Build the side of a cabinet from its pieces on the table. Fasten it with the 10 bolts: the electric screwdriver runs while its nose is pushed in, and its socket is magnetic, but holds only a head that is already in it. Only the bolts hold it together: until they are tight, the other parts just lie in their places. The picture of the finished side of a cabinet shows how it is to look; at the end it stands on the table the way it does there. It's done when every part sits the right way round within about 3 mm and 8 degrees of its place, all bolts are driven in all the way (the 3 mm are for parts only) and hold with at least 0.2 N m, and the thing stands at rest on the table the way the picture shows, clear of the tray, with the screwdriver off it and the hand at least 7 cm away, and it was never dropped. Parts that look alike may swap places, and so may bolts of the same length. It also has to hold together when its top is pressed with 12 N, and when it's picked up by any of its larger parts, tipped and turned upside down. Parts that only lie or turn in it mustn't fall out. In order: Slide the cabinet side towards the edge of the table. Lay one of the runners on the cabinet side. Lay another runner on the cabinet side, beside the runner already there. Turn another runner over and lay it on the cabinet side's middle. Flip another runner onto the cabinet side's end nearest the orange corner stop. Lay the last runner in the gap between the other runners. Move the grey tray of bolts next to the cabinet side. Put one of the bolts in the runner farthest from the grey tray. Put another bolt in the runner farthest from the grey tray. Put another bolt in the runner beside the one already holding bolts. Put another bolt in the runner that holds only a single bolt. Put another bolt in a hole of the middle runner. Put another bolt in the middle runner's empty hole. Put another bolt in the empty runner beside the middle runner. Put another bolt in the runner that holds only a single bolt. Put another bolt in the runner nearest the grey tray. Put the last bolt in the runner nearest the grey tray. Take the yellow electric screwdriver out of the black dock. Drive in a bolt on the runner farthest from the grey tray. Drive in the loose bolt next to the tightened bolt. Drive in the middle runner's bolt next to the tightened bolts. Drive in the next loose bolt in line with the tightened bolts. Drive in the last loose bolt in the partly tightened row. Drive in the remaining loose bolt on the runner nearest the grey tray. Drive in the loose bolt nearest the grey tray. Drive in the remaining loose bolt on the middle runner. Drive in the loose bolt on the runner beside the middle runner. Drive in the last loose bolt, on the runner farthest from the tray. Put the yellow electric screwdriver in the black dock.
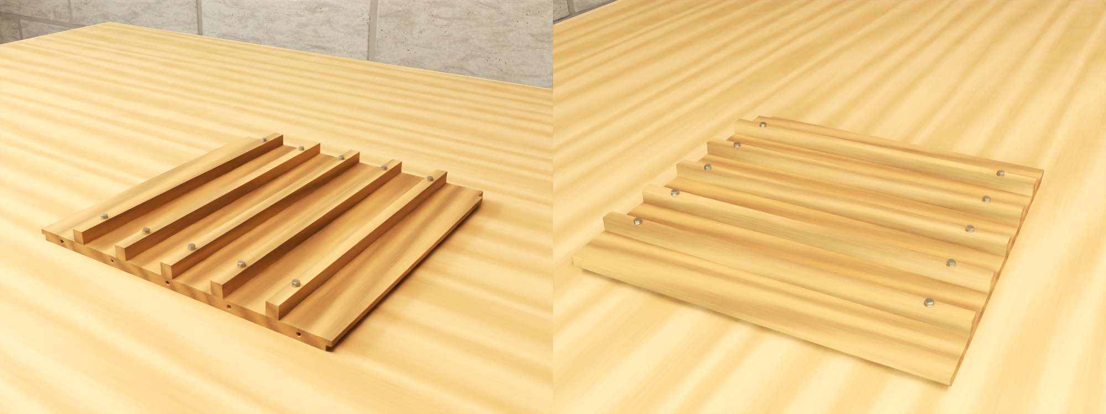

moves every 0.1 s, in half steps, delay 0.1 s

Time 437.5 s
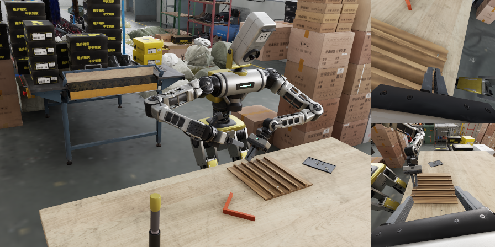C523 R562665591577546544557480420100e473640622 L589713640447575460437497578006e682664695

hold
hold
hold
hold
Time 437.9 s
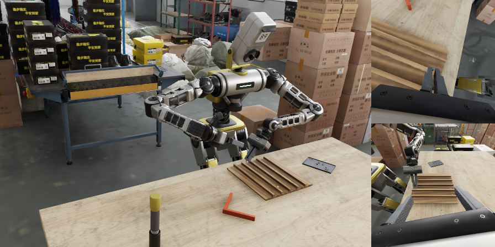C523 R562665591577546544557480420100e473640622 L589713640447575460437497578006e682664695

hold
hold
hold
hold
